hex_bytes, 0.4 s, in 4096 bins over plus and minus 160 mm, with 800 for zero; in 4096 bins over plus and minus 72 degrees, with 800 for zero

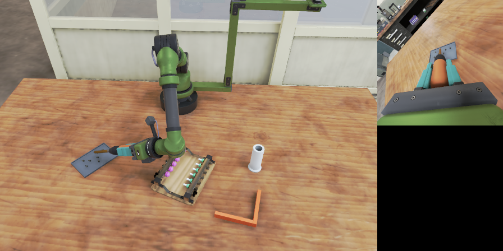R -220 775 722, -81 46 36, 54 37 76, 32. Camera 884, 0 68 74, 100 0 0

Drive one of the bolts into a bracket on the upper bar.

A2F9544B17625F99B9D5A
